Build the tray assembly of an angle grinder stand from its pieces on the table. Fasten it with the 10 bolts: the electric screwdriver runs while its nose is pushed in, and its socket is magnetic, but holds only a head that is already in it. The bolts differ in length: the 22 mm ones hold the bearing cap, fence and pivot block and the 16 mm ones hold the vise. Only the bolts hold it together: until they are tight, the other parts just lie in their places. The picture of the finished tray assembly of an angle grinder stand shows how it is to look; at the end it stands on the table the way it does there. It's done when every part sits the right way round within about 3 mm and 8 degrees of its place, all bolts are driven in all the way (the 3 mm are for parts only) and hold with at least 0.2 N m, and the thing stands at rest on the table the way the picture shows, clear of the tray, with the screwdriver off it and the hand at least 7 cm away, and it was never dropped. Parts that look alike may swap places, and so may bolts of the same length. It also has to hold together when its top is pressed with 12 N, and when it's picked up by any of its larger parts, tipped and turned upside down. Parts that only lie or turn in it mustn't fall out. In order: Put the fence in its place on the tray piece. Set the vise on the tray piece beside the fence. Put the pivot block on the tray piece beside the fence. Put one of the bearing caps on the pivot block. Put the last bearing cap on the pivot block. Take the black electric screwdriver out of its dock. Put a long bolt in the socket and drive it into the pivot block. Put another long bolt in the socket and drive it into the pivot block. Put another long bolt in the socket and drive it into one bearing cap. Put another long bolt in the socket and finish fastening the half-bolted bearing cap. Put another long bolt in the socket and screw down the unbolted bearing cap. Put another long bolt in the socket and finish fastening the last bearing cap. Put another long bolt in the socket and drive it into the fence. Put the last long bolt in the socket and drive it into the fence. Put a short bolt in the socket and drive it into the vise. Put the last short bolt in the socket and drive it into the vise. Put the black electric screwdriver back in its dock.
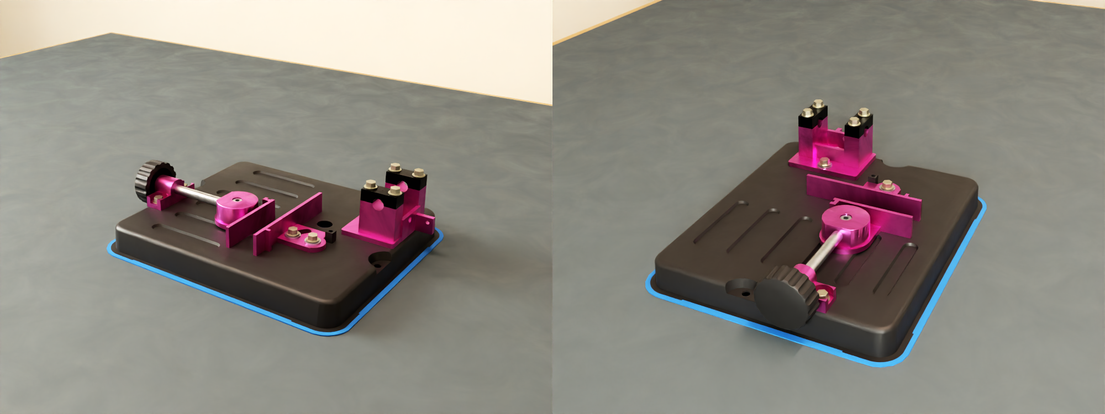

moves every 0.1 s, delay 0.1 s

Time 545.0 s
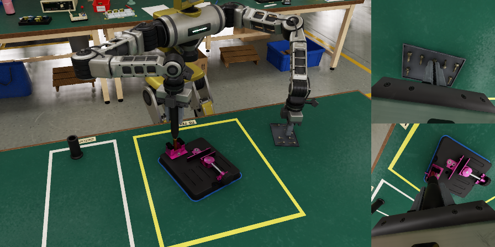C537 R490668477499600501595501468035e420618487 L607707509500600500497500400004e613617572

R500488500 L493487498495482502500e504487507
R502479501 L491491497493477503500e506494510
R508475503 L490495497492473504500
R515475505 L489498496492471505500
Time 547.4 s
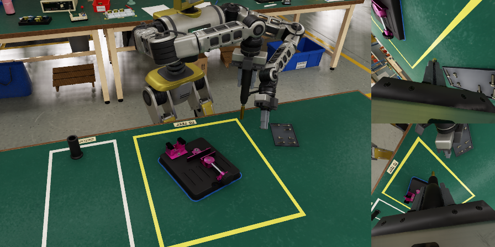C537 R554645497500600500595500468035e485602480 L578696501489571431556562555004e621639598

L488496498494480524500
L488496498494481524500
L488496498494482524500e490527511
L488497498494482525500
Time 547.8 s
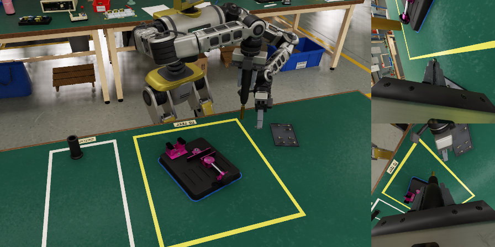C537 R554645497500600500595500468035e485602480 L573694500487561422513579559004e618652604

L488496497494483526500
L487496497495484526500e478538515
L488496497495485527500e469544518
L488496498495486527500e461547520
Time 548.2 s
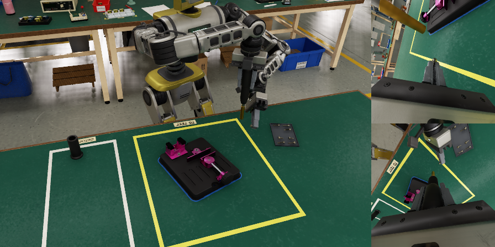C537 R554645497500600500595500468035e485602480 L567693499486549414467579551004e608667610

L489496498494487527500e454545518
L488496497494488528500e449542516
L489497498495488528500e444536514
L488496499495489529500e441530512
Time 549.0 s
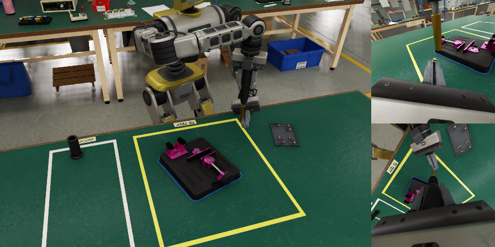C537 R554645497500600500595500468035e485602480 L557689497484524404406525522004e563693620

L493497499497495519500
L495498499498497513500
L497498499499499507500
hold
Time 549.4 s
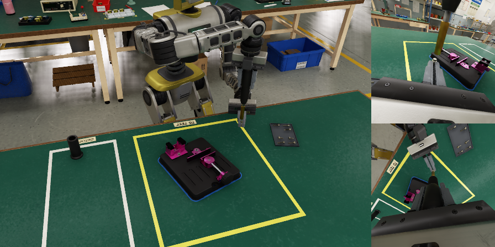C537 R554645497500600500595500468035e485602480 L554688496485516402401501516004e556694620

hold
hold
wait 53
R500500501
R501502501
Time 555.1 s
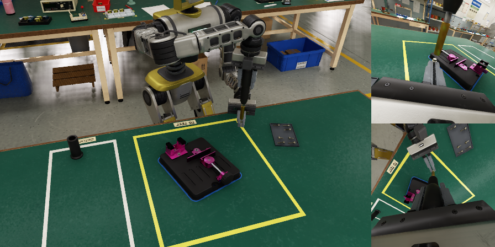C537 R554645497500600500595500468035e485602480 L554688496485516403401500516004e556694620

R501505501
R500506500 L500499500
R500505500
R500503500
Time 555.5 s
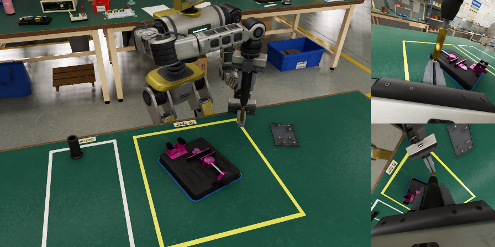C537 R554648497500600500595500468035e485604480 L554688496484516403401500516004e556694620

R500502500
R500502500
R500502500500512500500
R500501500500528500500
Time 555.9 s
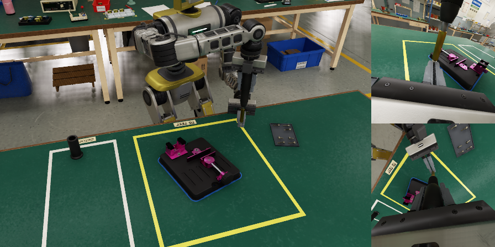C537 R554648497500600500592500462035e485604480 L554689496484517403401500516004e556694620

R500501500500537500500
R499501500500539500500
R499501501500539500500
R499500501500540500500
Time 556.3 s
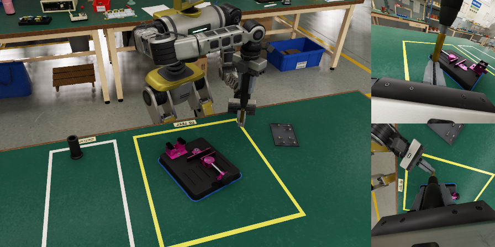C537 R554649497500600501557500418035e485603480 L554688496484516403401500516004e556694620

R499500500500540500500e498493501
R500500500500539500500
R500500500500521500500
R500500500500495500500
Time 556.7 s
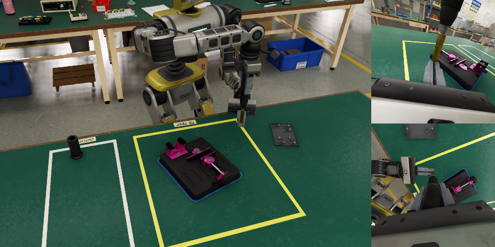C537 R554649497500600501512501401035e484601480 L554688496484516403401500516004e556694620

R500500500500487500500
R500500500500493500500
hold
L500499500499500500500
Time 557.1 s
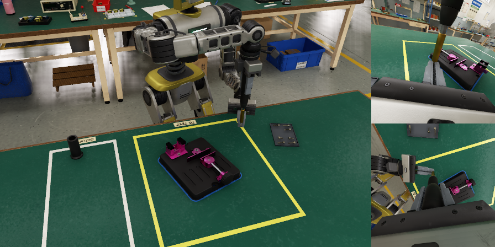C537 R554649497500600501523501403035e484601480 L554688496485516403401500516004e556694620

hold
hold
hold
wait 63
L500500500500500500515
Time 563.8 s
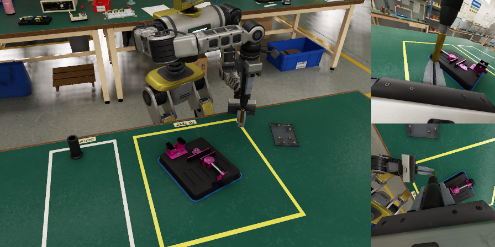C537 R554649497500600501523501403035e484601480 L554688496485516402401500516004e556694620

L500500500500500500508
L500501501
R500496501 L501501504
R500493500 L502500508501500499500
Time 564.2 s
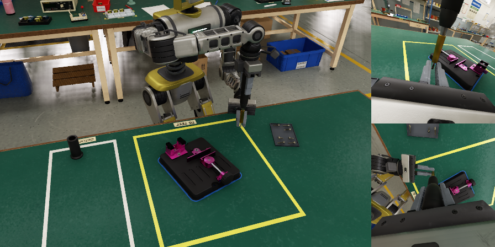C537 R554649497500600501523501403035e484601480 L554688497485516402401500516012e556694621

R496489499 L505500511503500497500
R490487498 L509501513505501493500
R479488495 L515502513508503488500
R468492493 L520503512512505484500
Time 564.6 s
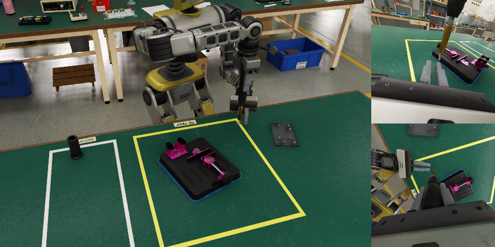C537 R549645496500600501523501403035e480599479 L559688502485524404402509518012e559693624

R458495490 L524505508514507481500e537495493
R452497488 L526507506516508479500
R450498488 L527507506517509478500
R450499488e449504500 L528507506517511478500
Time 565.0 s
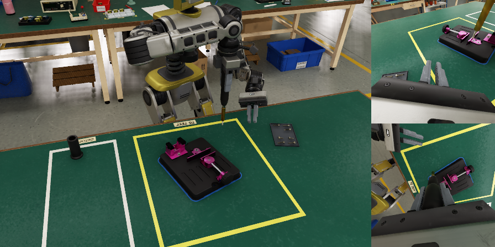C537 R530644492501600501523501403035e460601477 L569691505486550414412533534012e576690620

R449500488 L528507507517512480500
R449500488 L528507508517513481500
R451500487 L527506507517515482500e539476481
R455501488 L527505506518516483500
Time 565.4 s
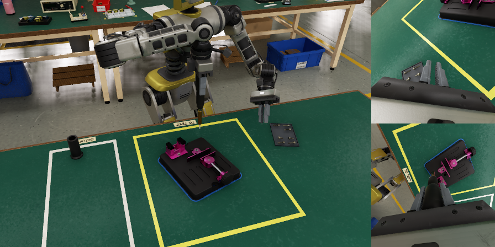C537 R508644487501600501523501403035e438605480 L582694508489573432433545559012e593681612

R462504490 L527505506518517484500
R470507492 L527505507518518486500
R482508495 L528505508518518487500
R492507498 L528505508518519488500
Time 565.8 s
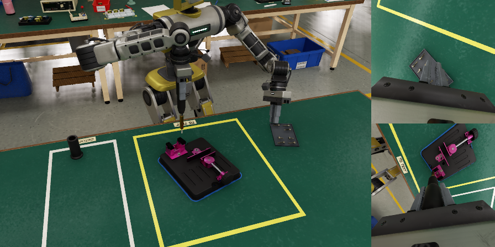C537 R495647483500600501523501403035e425610485 L594696511492590457462537585012e604671602

R497504499 L527504508518520490500
L527503508519520491500
R500500500 L526503508518520493500
L524503507516519495500
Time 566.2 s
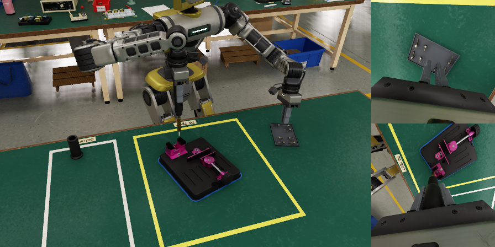C537 R494648483500600501523501403035e424610485 L605697514497599485494515599012e609662592

L519502506513515496500
L513500504510511497500
L507500502506506498500
L503500501
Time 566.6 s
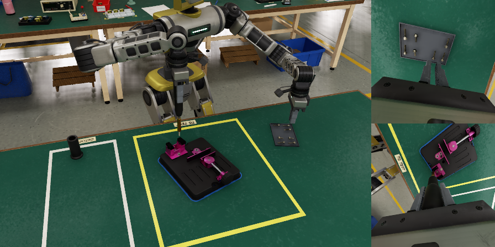C537 R494649483500600501523501403035e424610485 L612698516500600501511499599012e610657587

R500498500499500500500
hold
hold
hold
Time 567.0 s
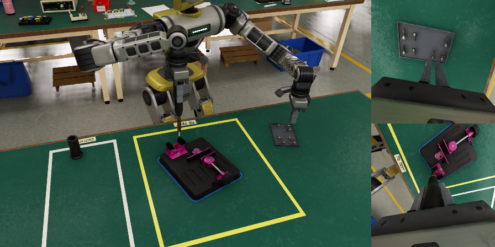C537 R494648483500600500523500403035e424610485 L612698516500600501511499599012e610657587

hold
hold
hold
hold
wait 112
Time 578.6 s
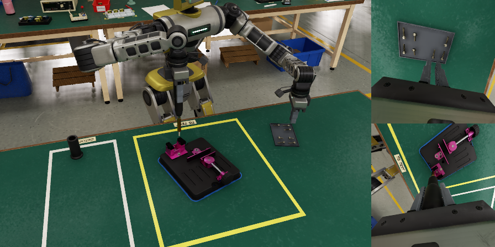C537 R494648483500600500523500403035e424610485 L612698516500600501511499599012e610657587

hold
R498498499
R492494494
R485489488
R477485483
R473483480
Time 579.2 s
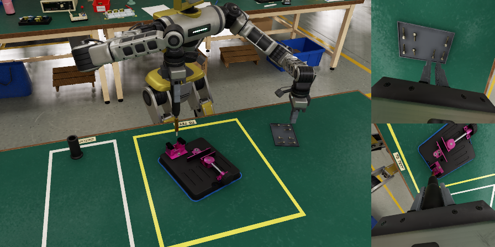C537 R489645479500600500523500403035e420611488 L612698516500600501511499599012e610657587

R476484482
R482488487
R490493494
hold
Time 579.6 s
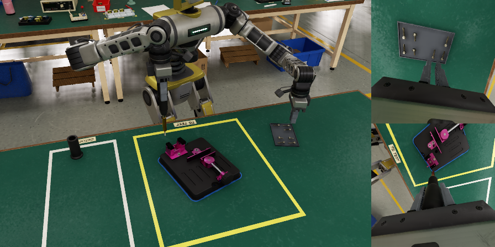C537 R480640473500600500523500403035e415612491 L612698516500600501511499599012e610657587

hold
R501499500
hold
hold
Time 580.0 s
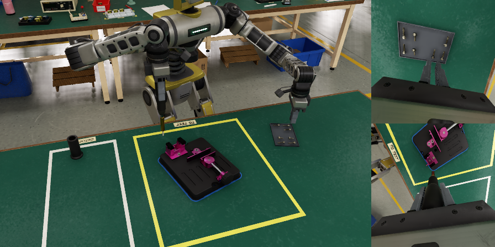C537 R480640473500600500523500403035e415612491 L612698516500600501511499599012e610657587

B500500499
R497499501500501500500 L498500497500501500500 B500500489
R488499502500503500500 L493500489500503500500 B500500471
R477499504500505500500 L485500479500505500500 B500500455
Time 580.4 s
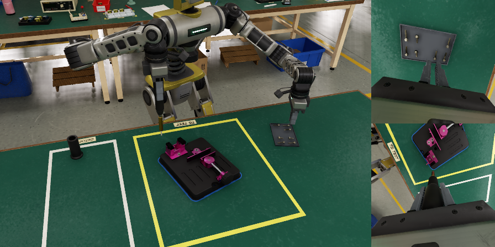C537 R473640474500600500518500402035e410613495 L608698510500600501517499599012e609657580

R474499506500506500500 L481499477500506500500 B500500449
R482499506500504500500 L486499484500505500500 B500500453
R497498502 L498500497499501500500 B500500467
R513498496500497500500 L511500510499497500500 B500500486
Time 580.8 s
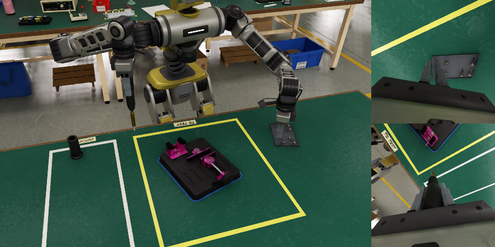C537 R451640481500600500498500400035e394615513 L589698490500600501536499593012e602656560

R524499491500494500500 L520501519500494500500
R524499491500494500500 L520501519500494500500
R515499495500496500500e509492490 L512500513500496500500
R506499498 L504499506
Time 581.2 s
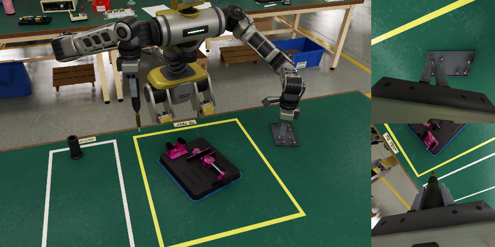C537 R459640478500600500506500400035e399612507 L597698497500600501529499596012e607657567

L501500502
hold
hold
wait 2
L500500500
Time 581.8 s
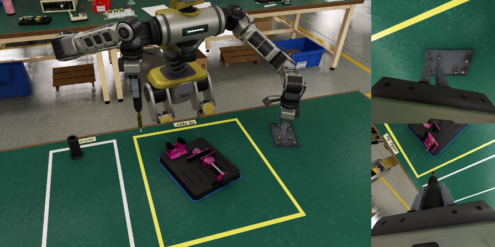C537 R459640478500600500506500400035e399611507 L597698498500600501529499596012e607657567

hold
hold
hold
hold
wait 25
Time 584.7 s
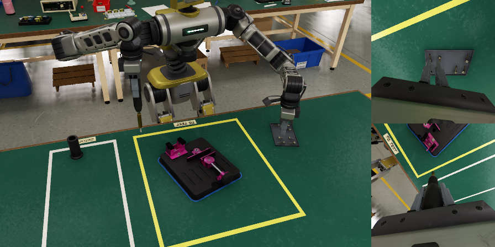C537 R459640478500600500506500400035e399611507 L597698498500600501529499596012e607657567

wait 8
L498500500500501500500
L491498499499506501500
L482497497499512501500
L471496496499518501500
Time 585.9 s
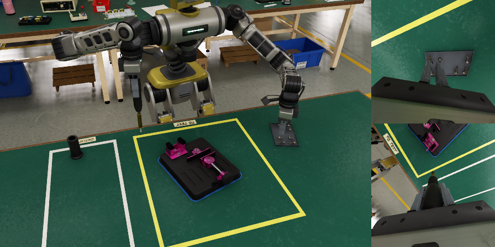C537 R459640478500600500506500400035e399611507 L593697497499600500537500593012e606657567

L463494495498523502500
L457493495497527502500
L454492494497529502540
L452493493496530502540
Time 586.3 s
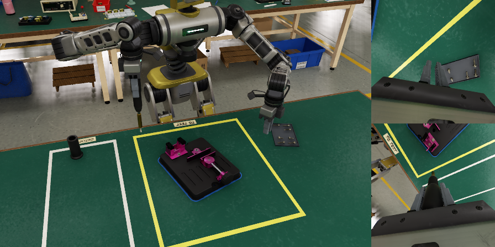C537 R459640478500600500506500400035e399611507 L575695495496600497569505572024e602657562

L453493492496530502532
L453492492496530501500
L453491492495530501500
L454491492495530501500
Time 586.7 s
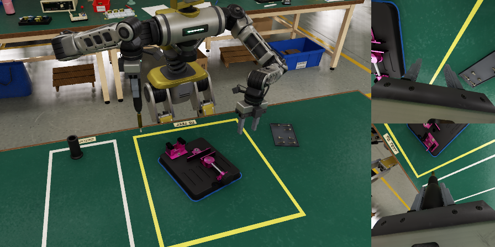C537 R459640478500600500506500400035e399611507 L554691492492599493594510533056e595657555

L454491492495530501500
L454492493495530501500e482491482
L454494493494530500500
L454493493493529500500
